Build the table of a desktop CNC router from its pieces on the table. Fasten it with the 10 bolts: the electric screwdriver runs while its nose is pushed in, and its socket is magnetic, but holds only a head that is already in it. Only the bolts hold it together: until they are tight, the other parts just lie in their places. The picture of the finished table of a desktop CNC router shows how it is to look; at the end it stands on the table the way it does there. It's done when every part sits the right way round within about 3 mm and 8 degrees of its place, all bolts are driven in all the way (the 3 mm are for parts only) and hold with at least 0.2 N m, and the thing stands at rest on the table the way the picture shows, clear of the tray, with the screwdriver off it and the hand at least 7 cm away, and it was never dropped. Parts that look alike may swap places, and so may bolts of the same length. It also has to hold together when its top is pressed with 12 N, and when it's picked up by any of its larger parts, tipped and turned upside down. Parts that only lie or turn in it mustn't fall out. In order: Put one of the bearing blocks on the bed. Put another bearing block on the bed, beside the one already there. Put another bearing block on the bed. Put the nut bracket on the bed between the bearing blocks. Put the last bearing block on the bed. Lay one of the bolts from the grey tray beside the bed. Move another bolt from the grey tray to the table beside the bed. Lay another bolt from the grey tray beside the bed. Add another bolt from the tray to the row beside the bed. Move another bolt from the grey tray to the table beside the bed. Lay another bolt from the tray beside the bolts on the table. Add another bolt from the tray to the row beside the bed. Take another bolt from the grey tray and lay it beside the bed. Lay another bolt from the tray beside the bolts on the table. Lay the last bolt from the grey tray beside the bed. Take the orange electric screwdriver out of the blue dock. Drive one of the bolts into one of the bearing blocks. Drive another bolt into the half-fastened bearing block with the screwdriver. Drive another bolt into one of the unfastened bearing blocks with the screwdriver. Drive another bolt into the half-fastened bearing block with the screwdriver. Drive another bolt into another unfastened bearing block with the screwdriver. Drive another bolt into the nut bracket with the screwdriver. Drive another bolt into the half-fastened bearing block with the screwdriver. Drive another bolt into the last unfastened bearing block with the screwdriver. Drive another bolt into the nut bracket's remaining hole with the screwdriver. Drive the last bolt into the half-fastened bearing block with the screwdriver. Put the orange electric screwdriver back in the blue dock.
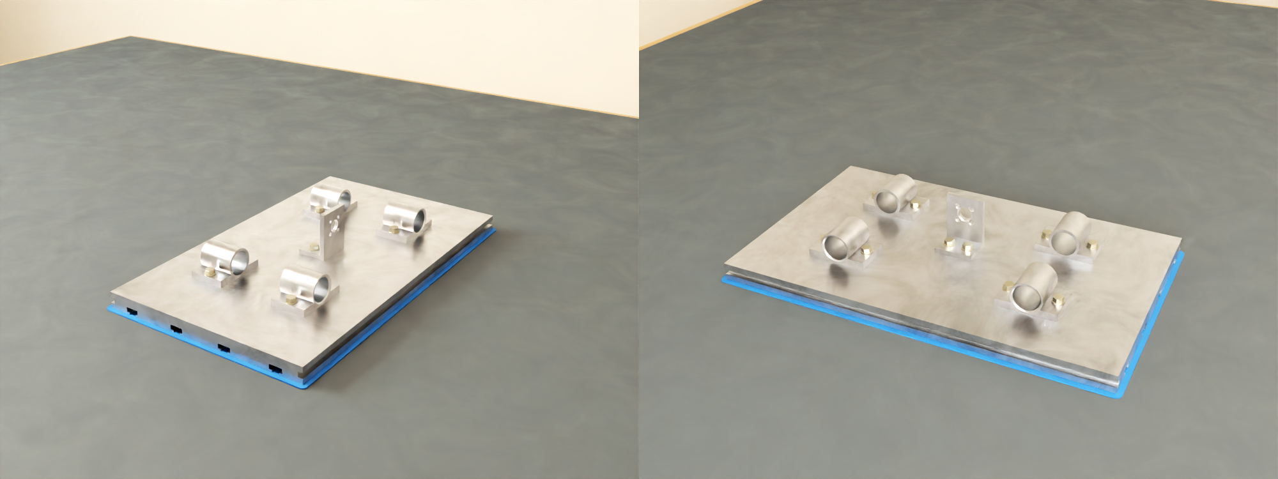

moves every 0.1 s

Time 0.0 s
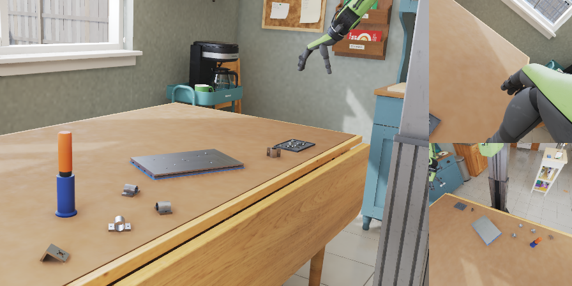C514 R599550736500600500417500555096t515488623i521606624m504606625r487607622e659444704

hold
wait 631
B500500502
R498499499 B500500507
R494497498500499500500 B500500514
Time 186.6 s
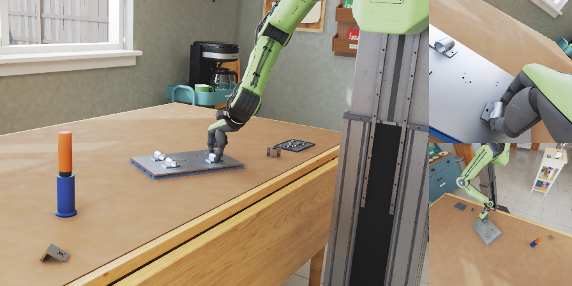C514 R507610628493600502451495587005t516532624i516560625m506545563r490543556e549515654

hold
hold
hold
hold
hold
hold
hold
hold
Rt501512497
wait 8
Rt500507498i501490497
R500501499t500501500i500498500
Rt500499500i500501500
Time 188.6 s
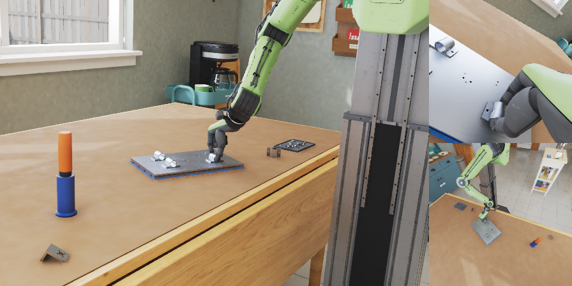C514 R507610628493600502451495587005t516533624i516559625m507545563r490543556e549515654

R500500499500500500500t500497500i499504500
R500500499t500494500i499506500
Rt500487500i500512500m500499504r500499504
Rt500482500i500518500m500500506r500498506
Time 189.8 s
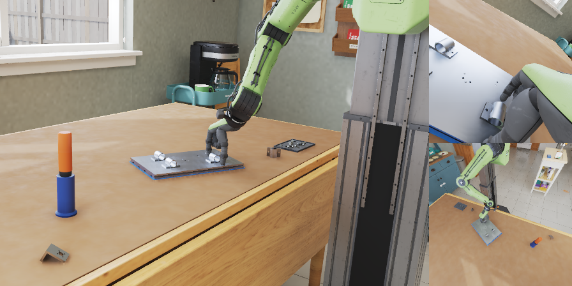C514 R507609628492600502451494587047t515501624i515583625m506544574r490540566e549514654

R500483501501499502500t500507500
R501484500501499502500t501508500
R501491500t501507500
Rt500504500
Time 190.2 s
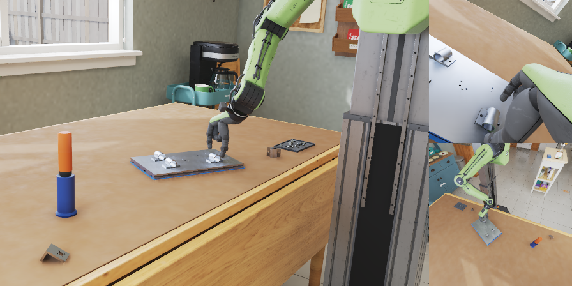C514 R508604628490599503450492586039t515509624i515583625m506544574r490540566e546510656

hold
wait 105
R497499498501498500500
R491497493502496499500
R485495487503493499500t500504500i500495500
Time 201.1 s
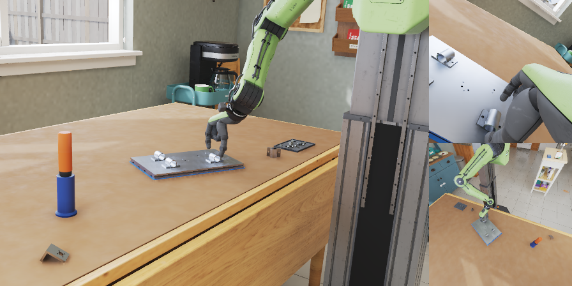C514 R506603627491599504448491585038t515510624i515583625m506544574r490540566e545510656

R479493482503490498500
R476491479504488498500t500504500i500495500
R473489476505486497500t500504500i500497500
R470487473505485497500t500501501
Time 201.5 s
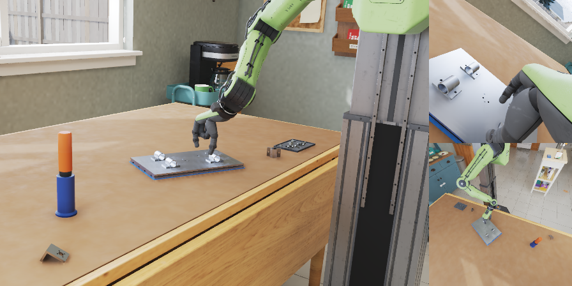C514 R497600618493599509434489574031t515515624i515577626m506544574r490540566e540513652

R469485471505483497500t501506500i501493499m500500499r500500499
R470483470505482497500t501511499i501488498m500500497r500500497
R472482469505482498500t500501500i500501500m500500501r500500501
R474481469504482498500r500500501
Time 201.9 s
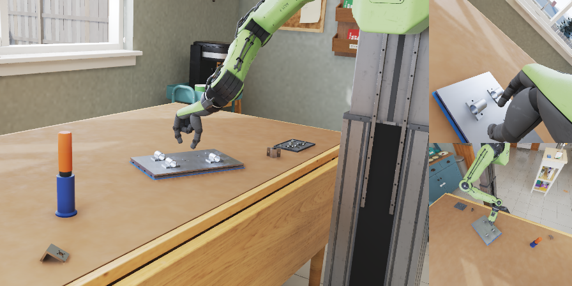C514 R484593605494599515417487553019t515522624i516569624m506544572r490540564e532514646

R476481470504482498500m500500502
R478482470504482499500t500498500
R480481470503482499500
R482480470503482500500
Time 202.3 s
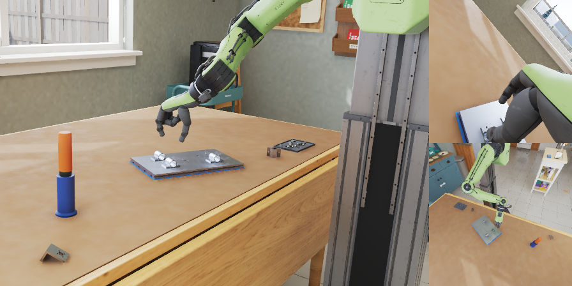C514 R476586593492598519406486532027t515517624i515576625m506544574r490540566e526514642

R483480469503482500500
R485481469503482500500
R487480469504482501500
R488479469504482501500
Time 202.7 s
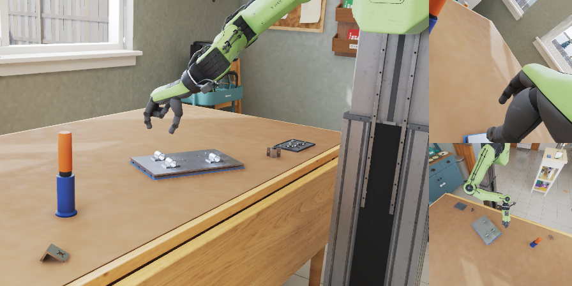C514 R469576578485596522401485501027t515517624i515576625m506544574r490540566e521515638

R490480471503482502500
R491481472503482502500
R492480472504482503500
R493480472504482503500
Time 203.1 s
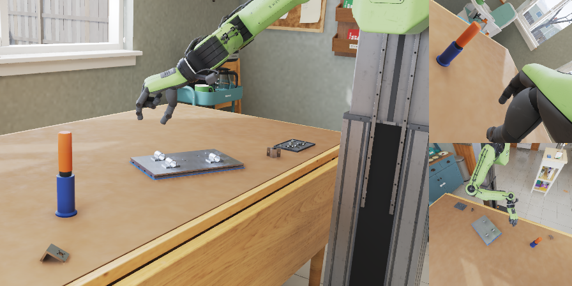C514 R465568566476595522405482474027t515517624i515576625m506544574r490540566e518515634

R495480472505482504500
R496480473505482504500
R497479475506483505500
R498479475507484505500
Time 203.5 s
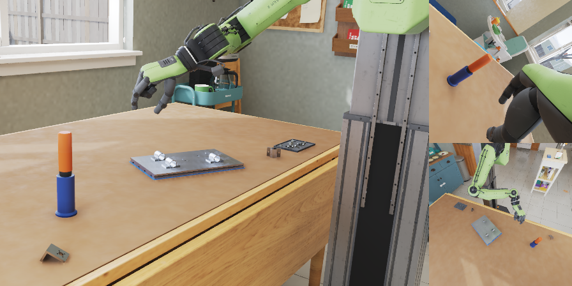C514 R463559554464591522417479449027t515517624i515576625m506544574r490540566e517517630

R498478474508484506500
R497477475508485506500
R497478477509487506500
R498479480510488506500
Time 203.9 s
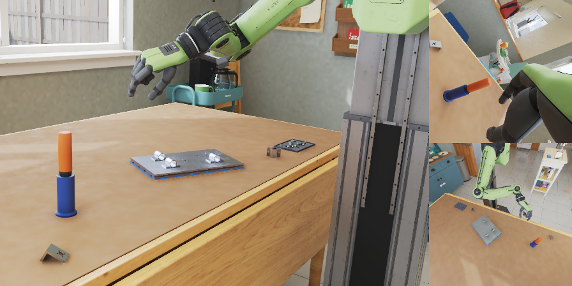C514 R462549544451584523432480429027t515517624i515576625m506544574r490540566e517523622

R499481482510490505500
R499483485510492504500
R500485487509493503500
R501487489508494502500
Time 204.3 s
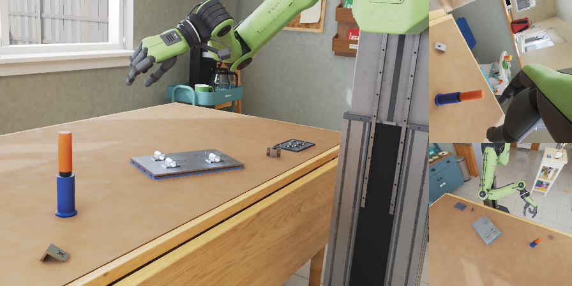C514 R461541537443577528443487419027t515517624i515576625m506544574r490540566e517529612

R501489491507495501500
R501492494505497500500
R500496497503499500500
hold
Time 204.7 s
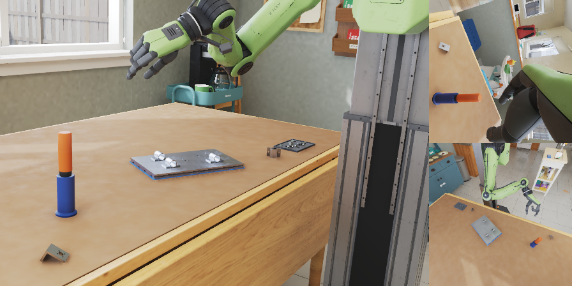C514 R461538535440574531447493415027t515517624i515576625m506544574r490540566e517531606

hold
hold
hold
B503500500
B515500500
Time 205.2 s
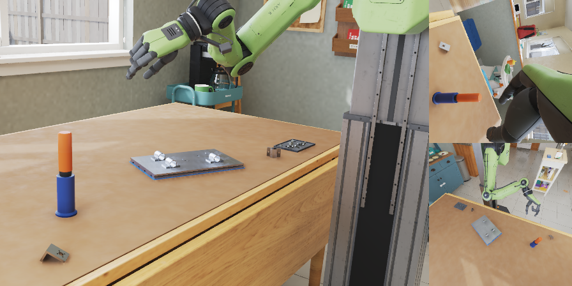C514 R461538535440574531447493415027t515517624i515576625m506544574r490540566e517531606

B531500500
B543500499
B548500499
B544500500
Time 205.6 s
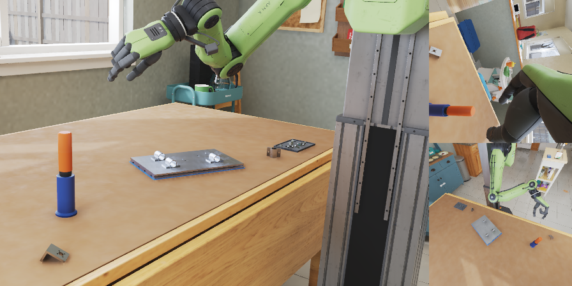C514 R452538521440574531447493415027t515517624i515576625m506544574r490540566e508531592

B533500500
B516500500
hold
hold
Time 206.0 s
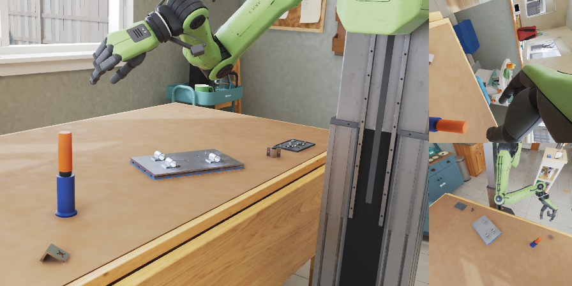C514 R447538513441574531447493415027t515517624i515576625m506544574r490540566e503531585

hold
hold
hold
hold
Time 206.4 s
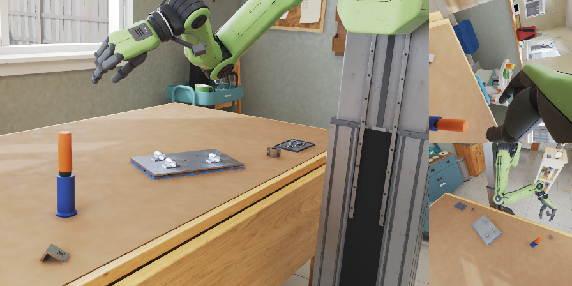C514 R447538513440574531447493415027t515517624i515576625m506544574r490540566e503531585

hold
hold
hold
hold
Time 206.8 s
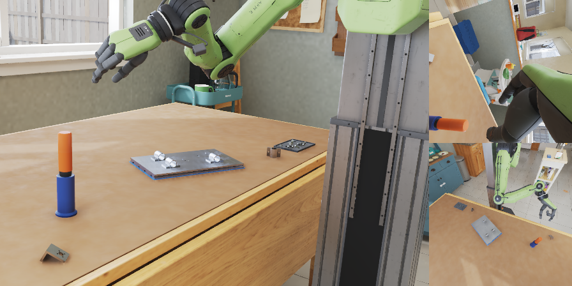C514 R447538514440574531447493415027t515517624i515576625m506544574r490540566e503531585

hold
R500503500
R501509500e500509500
R501517500e500519500
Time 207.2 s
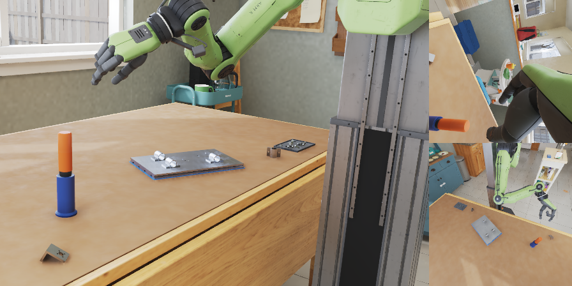C514 R447540514440574531447493415027t515517624i515576625m506544574r490540566e504532585

R500524499e499526499
R499528499e500529499
R500530500e500531499
R501529500e499532499
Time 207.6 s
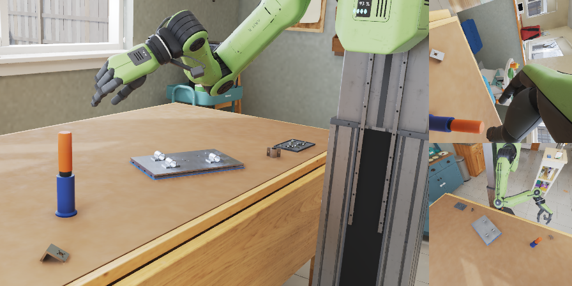C514 R447551514441574531447494415027t515517624i515576625m506544574r490540566e504543585

R501525500e498532499
R501520500e497527498
R501512500e497520498
hold
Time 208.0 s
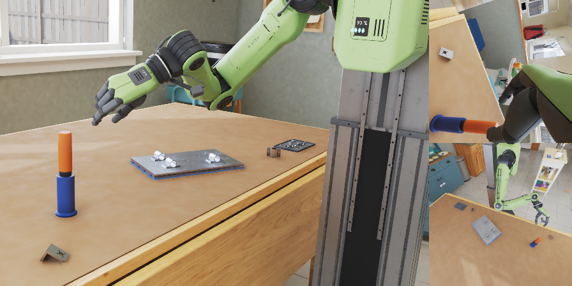C514 R447560514441574531447493415027t515517624i515576625m506544574r490540566e504553585

hold
hold
R500501500
hold
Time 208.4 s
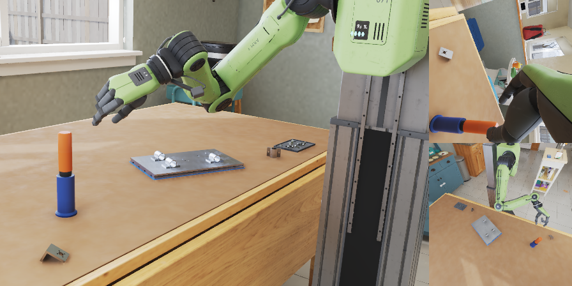C514 R447560514440574531447493415027t515517624i515576625m506544574r490540566e503553585

hold
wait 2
R499503497500499500500
R497509492500498499500
R496515486499497498500
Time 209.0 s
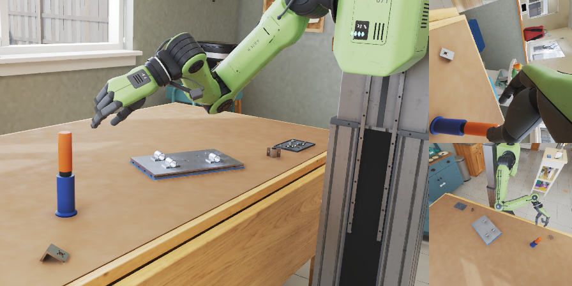C514 R447561513440574531448493415027t515517624i515576625m506544574r490540566e504554584

R495520482499495498500
R495523479499494498500
R495525475499492498500
R496528471499491499500
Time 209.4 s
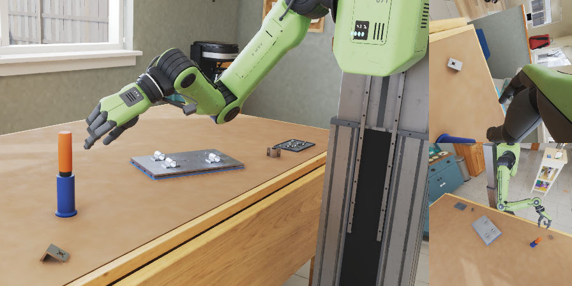C514 R445570505441577525454494411027t515517624i515576625m506544574r490540566e509559576

R497530469500489500500
R497531467500488502500
R496532465500487503500
R495532465501487504500
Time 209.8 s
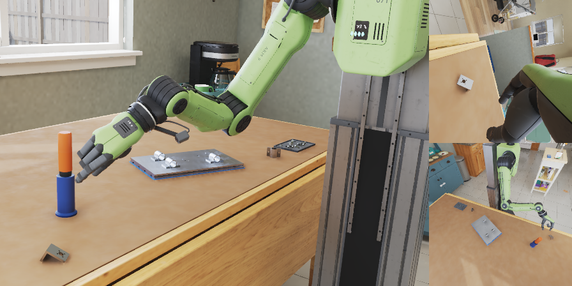C514 R443583491437576516469494405027t515517624i515576625m506544574r490540566e515564566

R494530467502488506500
R494528471502489506500
R494527476503490507500
R494525479503491507500
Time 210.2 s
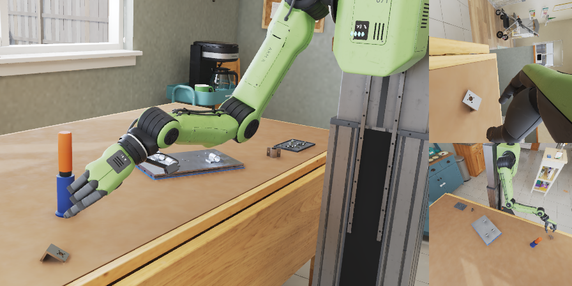C514 R441595477429570507486495401027t515517624i515576625m506544574r490540566e519565556

R496522482503492506500
R498519485503493505500
R499517488502494505500
R499513491501496503500
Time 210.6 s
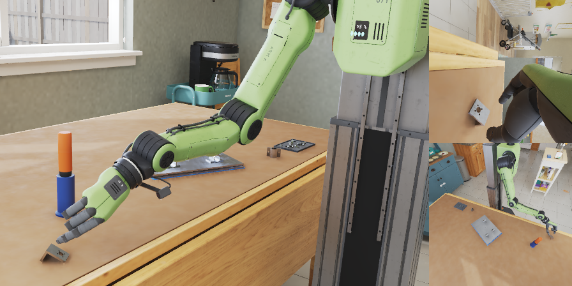C514 R438605469422563501498499400027t515517624i515576625m506544574r490540566e520565549

hold
hold
hold
hold
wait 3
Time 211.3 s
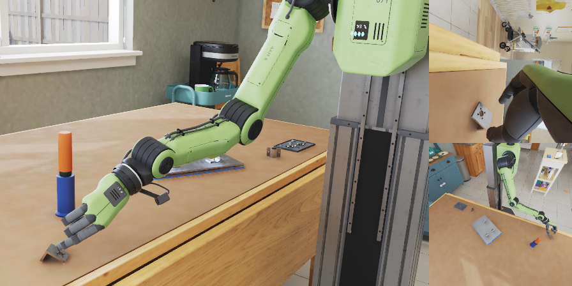C514 R438606468421562500500500400027t515517624i515576625m506544574r490540566e520564548

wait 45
R499502500
R497506501501500501500
R495509501
R494510501
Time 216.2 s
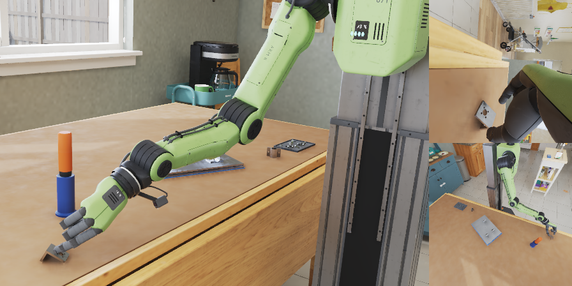C514 R437608468421561500500500400027t515517624i515576625m506544574r490540566e519564547

R495509500
R496508500
R497507501
R498506501
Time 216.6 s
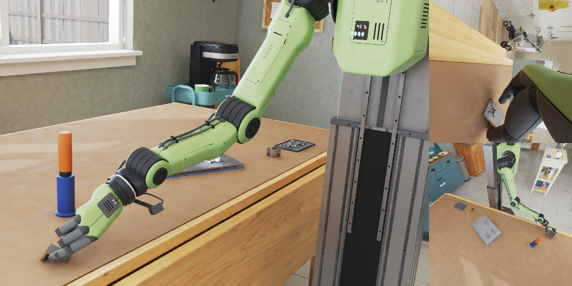C514 R435612468421561501499500400027t515517624i515576625m506544574r490540566e518563545

R498504500
R498503499
hold
R500501500
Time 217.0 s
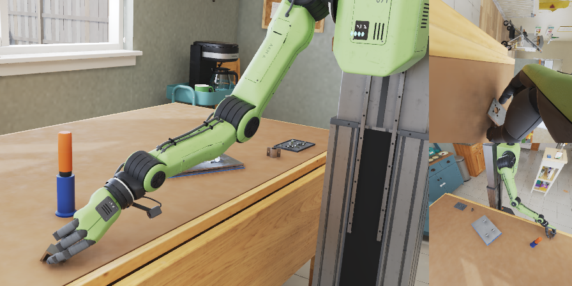C514 R434614468421561501499500400027t515517624i515576625m506544574r490540566e517562544

hold
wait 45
R500499499t500503500i500498500
Rt500506500i500495500
R501499499
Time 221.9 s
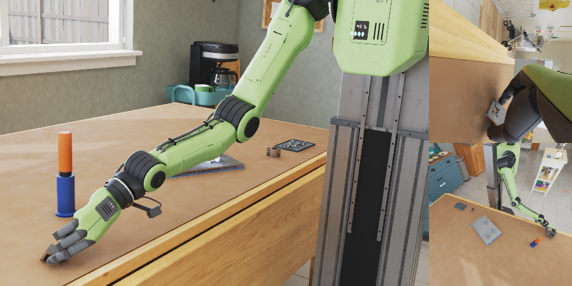C514 R434614468421561501499500400022t515521624i515573625m506544574r490540566e517562544

Rt500505500i500495500
Rt500504500i500495500
Rt500504500i500495500
Rt500504500i500495500
Rt500500499i500499500
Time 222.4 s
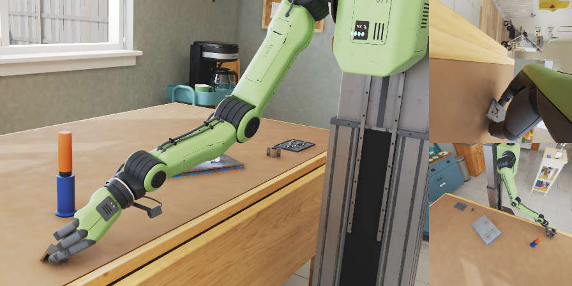C514 R434613468421561501499500400015t515526625i515568626m506544574r490540566e518562544

Rt500504499i500495499
Rt501508498i501491498m500500497r500500498
Rt501512498i501489497r500500497
Rm500500497
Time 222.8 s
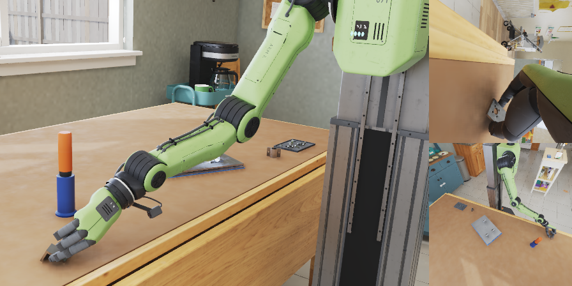C514 R434614468421561501499500400014t515526624i515567625m507544572r490540564e518562544

Rt501512497i502489497m500500497r500500497
Rm500500497r500500497
Rm500500497
Ri501489497m500500497r500501497
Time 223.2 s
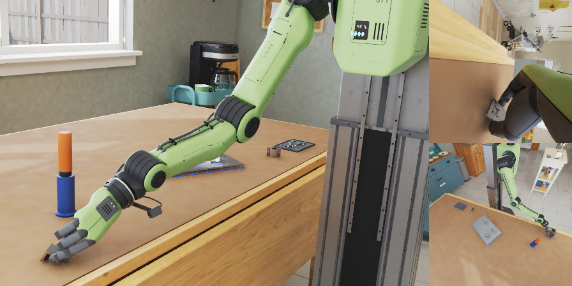C514 R434613468421561501499500400013t515527624i516567625m507544568r490540561e518562544

Rm500500497
Rm500500497r500501497
Rm500500497
R500500500m500501498r500501498
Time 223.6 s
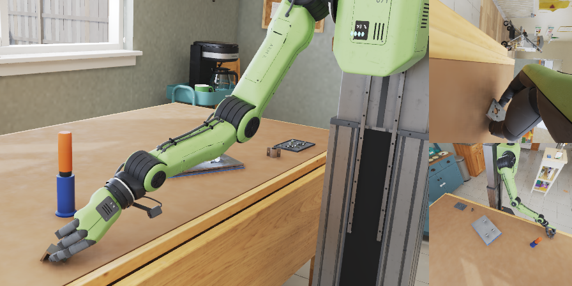C514 R434614468421561501499500400013t515527624i515567625m507544564r490541557e518562544

Rm500501498
Rr500501499
Rr500501499
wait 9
Rt500511497
hold
hold
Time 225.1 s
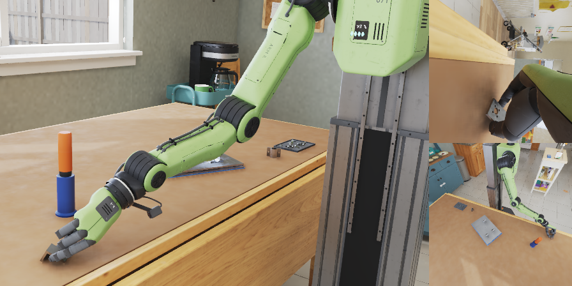C514 R434614468421561501499500400014t515527624i515567625m507545563r490543556e518562544

hold
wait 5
Rt501511498
hold
hold
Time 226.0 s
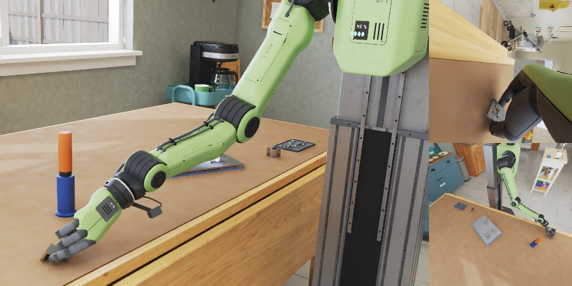C514 R434614468421561501499500400014t515526624i515566625m507545563r490543556e518562544

hold
hold
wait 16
R500499500
R499495500
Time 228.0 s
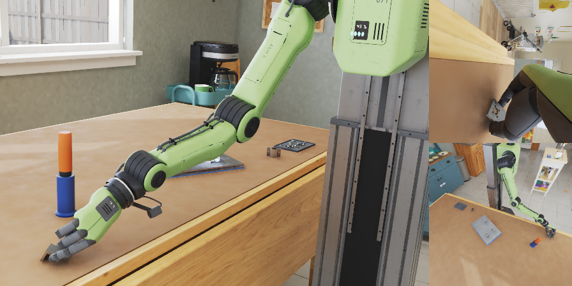C514 R434613468421561501499500400014t515527624i515566625m507545563r490543556e518562544

R497490501499501501500
R494484503496501502500
R491480504494502503500
R486477506491502504500t502512497
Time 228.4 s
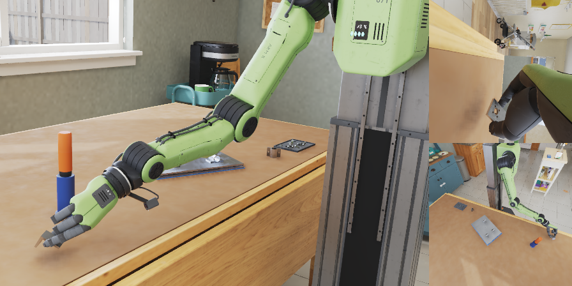C514 R432607469419559499498495400014t514527624i515566625m507545563r490543556e517563547

R483475508489503504500
R481471510487502505500
R480465509485501506500
R482462510484500507500
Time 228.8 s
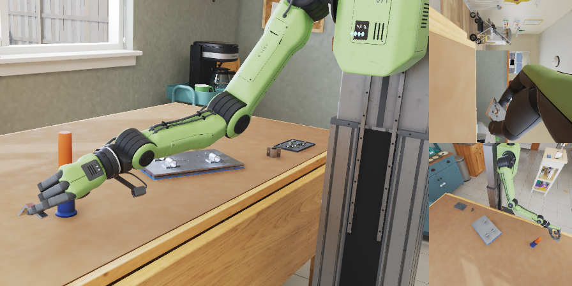C514 R423592472415552489496473404014t515527624i515566625m507545563r490543556e513562554

R484460510483499507500t500511497
R488458509483497506500
R491457508483496506500
R494458507483494506500
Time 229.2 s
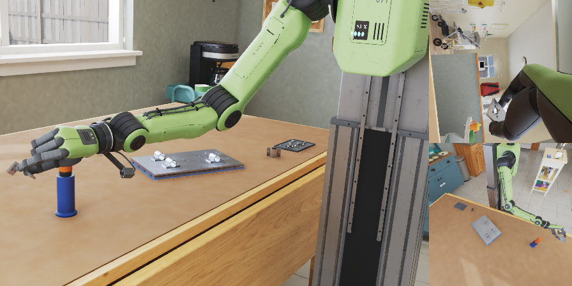C514 R418574475413540473504449414014t515527624i515566625m507545563r490543556e508560562

R496459506484493505500
R499461506486492505500
R502462505487491504500
R506465504488491503500
